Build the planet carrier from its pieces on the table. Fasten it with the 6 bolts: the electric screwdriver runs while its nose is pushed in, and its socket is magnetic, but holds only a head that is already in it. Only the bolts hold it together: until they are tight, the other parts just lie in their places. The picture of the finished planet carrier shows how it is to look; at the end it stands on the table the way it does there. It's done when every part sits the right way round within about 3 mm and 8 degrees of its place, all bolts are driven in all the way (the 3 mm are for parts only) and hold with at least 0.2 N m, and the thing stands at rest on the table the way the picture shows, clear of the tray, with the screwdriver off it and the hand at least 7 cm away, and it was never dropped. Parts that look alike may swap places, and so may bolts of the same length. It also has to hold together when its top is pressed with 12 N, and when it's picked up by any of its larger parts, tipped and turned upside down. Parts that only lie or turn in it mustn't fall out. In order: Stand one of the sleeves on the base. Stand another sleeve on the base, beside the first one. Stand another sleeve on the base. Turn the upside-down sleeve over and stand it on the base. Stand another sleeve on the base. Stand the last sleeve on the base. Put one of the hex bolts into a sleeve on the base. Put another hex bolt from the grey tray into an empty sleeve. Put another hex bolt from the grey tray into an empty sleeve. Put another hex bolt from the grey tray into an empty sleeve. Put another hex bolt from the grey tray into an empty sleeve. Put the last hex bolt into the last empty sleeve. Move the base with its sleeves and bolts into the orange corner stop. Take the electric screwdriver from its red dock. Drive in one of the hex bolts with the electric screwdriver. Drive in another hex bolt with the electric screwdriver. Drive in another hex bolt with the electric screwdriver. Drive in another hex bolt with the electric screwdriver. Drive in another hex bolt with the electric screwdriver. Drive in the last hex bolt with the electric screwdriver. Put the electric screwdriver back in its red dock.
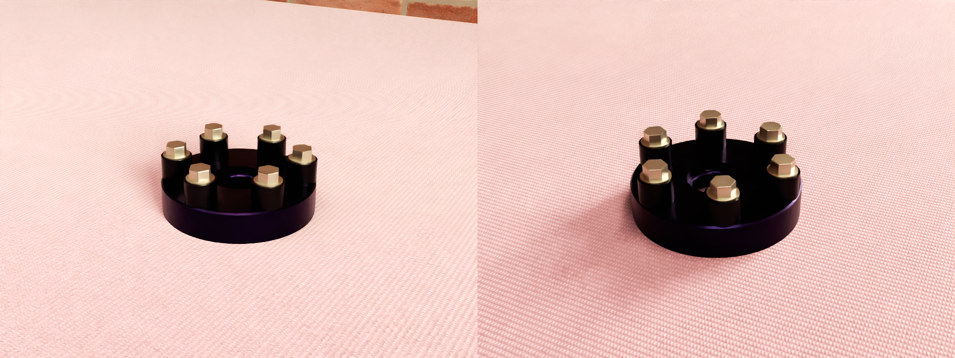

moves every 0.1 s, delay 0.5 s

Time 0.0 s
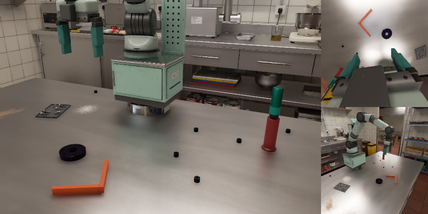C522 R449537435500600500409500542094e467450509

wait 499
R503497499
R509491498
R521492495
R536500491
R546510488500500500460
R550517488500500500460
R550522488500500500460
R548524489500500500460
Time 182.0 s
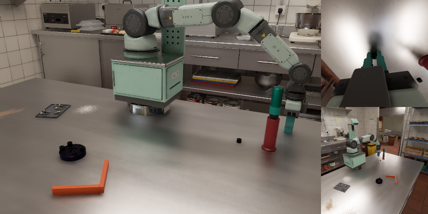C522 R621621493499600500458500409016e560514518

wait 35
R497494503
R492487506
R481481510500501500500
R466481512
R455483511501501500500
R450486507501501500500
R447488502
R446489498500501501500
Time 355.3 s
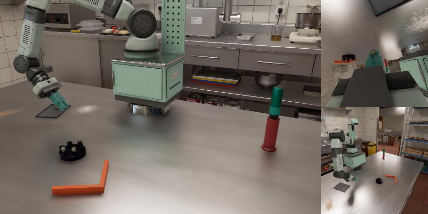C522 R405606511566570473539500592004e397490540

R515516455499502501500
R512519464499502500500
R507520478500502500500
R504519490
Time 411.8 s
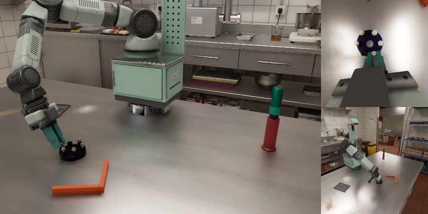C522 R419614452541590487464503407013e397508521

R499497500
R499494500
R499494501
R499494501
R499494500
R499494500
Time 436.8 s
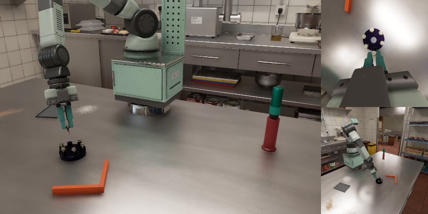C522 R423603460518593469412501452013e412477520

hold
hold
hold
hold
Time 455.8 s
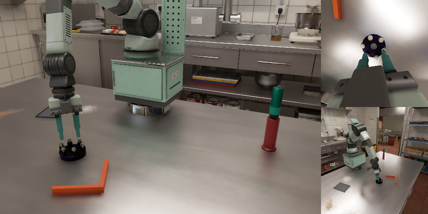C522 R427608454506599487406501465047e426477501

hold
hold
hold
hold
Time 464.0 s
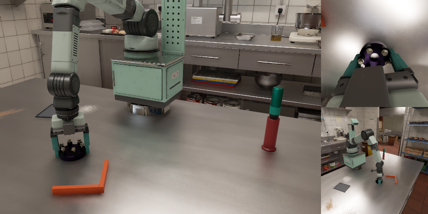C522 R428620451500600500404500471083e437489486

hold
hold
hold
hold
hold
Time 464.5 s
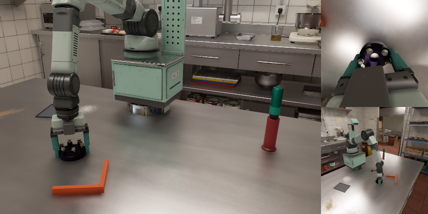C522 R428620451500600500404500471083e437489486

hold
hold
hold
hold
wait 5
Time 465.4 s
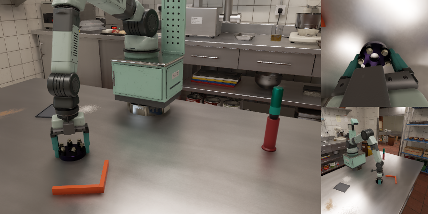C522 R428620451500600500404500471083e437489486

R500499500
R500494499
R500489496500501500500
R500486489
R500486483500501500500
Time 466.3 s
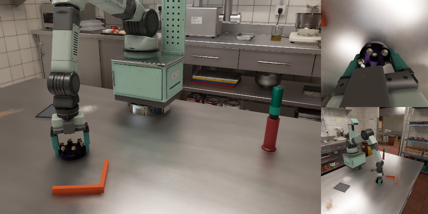C522 R428619451500600501404500472083e437488486

R500496481
R501496482
R502497481
R502498481500501500500
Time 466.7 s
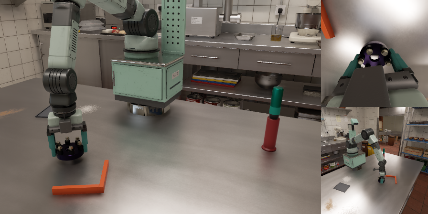C522 R429616444500600501404501473083e438488486

R501499481
R501499481
R501499481
R501500482
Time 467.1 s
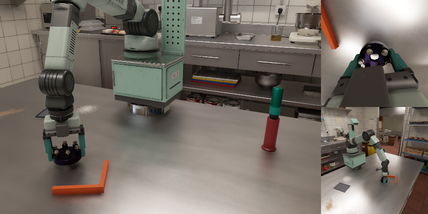C522 R429615436501600500404501474083e439491484

R501501482500501500500
R502502482
R501504484499501501500
R500505488499501501500
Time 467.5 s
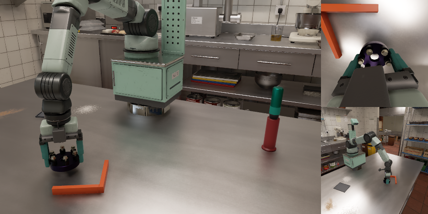C522 R430615428501600500403501474083e441495481

R500503494500501500500
hold
hold
hold
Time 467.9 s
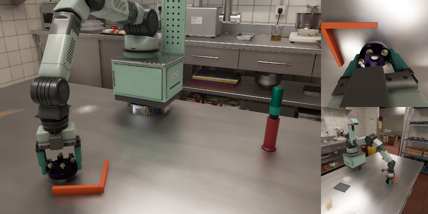C522 R430616420501600501403501475083e442502478

hold
hold
hold
hold
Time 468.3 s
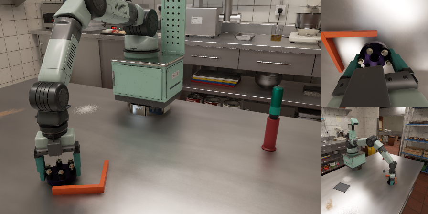C522 R430618417500600500403500476083e443505477

hold
hold
hold
hold
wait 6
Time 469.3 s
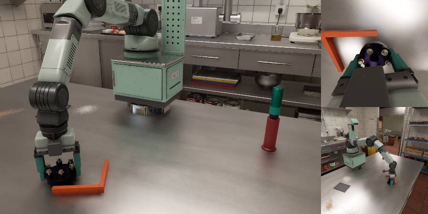C522 R430618417500600500403500476083e443505477

hold
hold
hold
hold
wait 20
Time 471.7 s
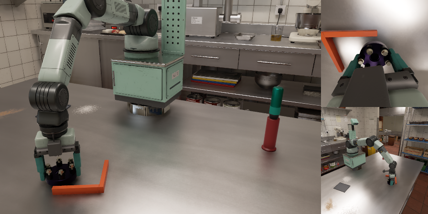C522 R430618417500600500403500476083e443505477

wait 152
R500498498
R500499495
R500500494
R500500494
R500500496
R500500497
R500501499
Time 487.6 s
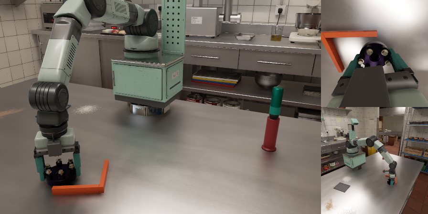C522 R430618417500600500403500476083e443505477

R500500499
hold
R499499500
R499500500
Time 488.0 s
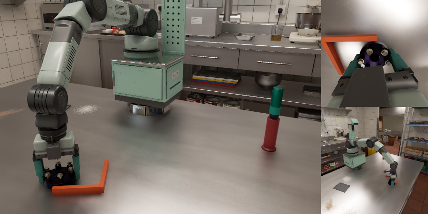C522 R430619415500600500403500476083e443508476

R500500500
R500498500
hold
hold
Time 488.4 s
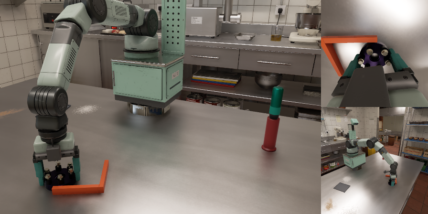C522 R431620414500600500403500476083e444509475

hold
hold
hold
R500498499
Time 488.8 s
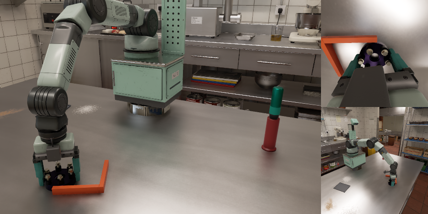C522 R430620414500600500403500476083e443509475

R500498498
R500498497
R500498497
R500500498500500500514
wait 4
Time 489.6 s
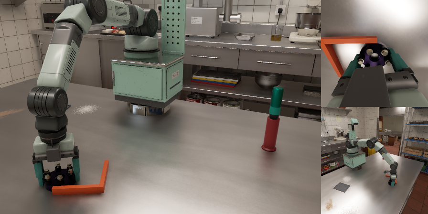C522 R430620414500600500403500476083e444510475

hold
R500499500
R500497500
R500494500
R500489500
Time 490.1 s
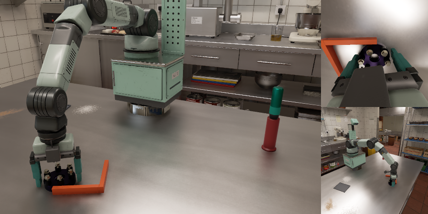C522 R430620413500600500403500476094e444510475

R500485500
R500483501
R500483501
R500485500
R500490500
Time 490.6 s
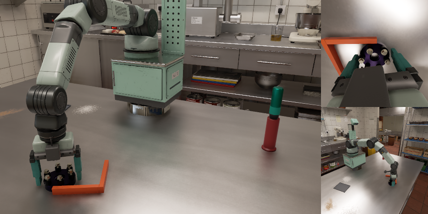C522 R430619413500600500403500476094e444509475

hold
R500499500
hold
hold
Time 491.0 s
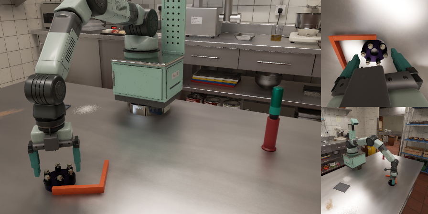C522 R430612413500600500403500476094e444504477

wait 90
R501491500
R502480501
R510467503
R520460506500500500462
R531457508
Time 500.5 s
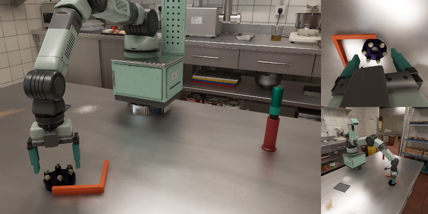C522 R430610413500600500403500476094e444502477

R538461510
R544465511
R545469511
R546473511
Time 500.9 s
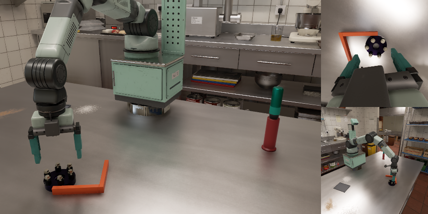C522 R433600414500600500403500476094e445496479

R549474510
R550477510
R552478509
R553479509
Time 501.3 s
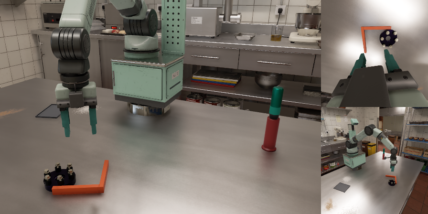C522 R449584418500600500403500476056e454479484

R551481509
R553483509
R554483509
R553485509
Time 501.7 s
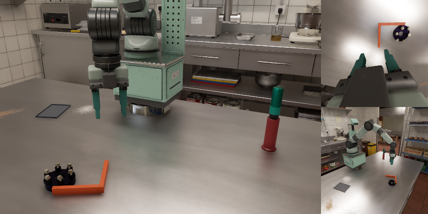C522 R470574423500600500403500476056e465468489

R553485509
R553487508
R555487508
R555488509
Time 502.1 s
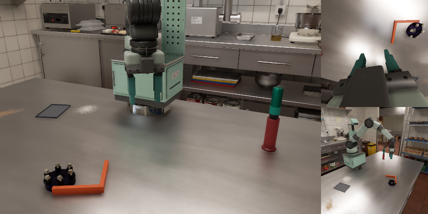C522 R492566427500600500403500476056e476462493

R554489510
R553491510
R553492510
R554492512
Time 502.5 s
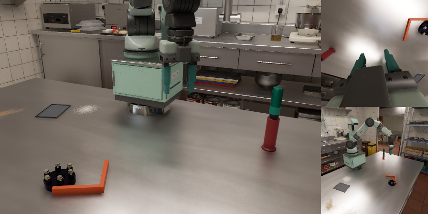C522 R515560430500600500403500476056e487460496

R555493513
R553495514
R553497515
R554498518
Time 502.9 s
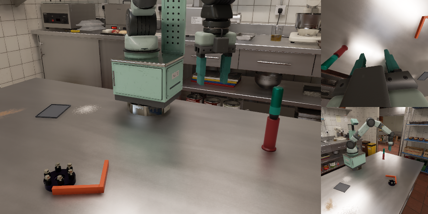C522 R537555435500600500403500476056e498461497

R553499520
R549503524
R547507529
R540513533
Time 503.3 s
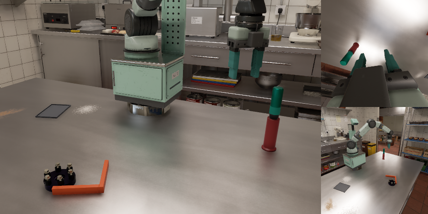C522 R560553440500600500403500476056e509464498

R530517532
R517519525
R509519519
R502513509
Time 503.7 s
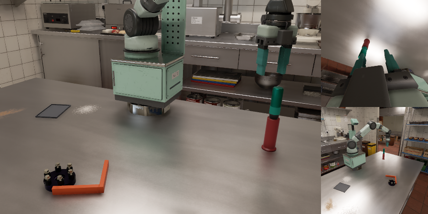C522 R581553450500600500403500476056e522469500

hold
R500501500
R500500500
hold
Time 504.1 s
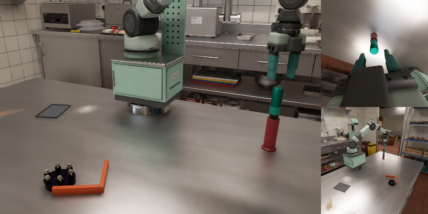C522 R592560462499600500403499476056e530472505

hold
hold
hold
hold
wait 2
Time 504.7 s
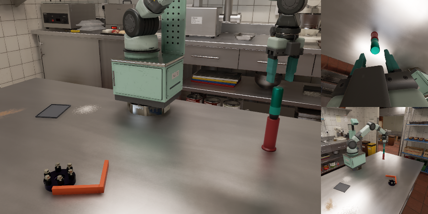C522 R593562463500600500403500476056e530472505

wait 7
R500501500500500500496
R499507498
R498515496
R499520496
R500523498
R500527500
R499531500
R500530500
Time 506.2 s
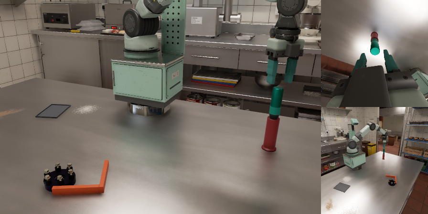C522 R592564463500600500403500476052e531472505

R500527500
R500521501
R500516500
R500511500
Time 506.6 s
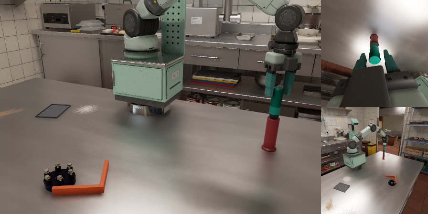C522 R592575462500600500403500476052e532477502

R500507499
R500505500
R500503500
R500502500
